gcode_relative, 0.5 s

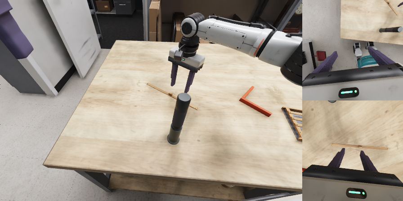R 580 -218 74, 0 0 -100, 77 64 0, 63. L 325 184 415, 0 1 -100, 0 -100 -1, 128. Base. Camera 148 -13 487, 66 -11 -74, -16 -99 0

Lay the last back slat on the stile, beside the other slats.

T1 G91 G1 X11.2 Y20.5 Z-13.8 A-0.1 B0.4 C3.0 S66.6
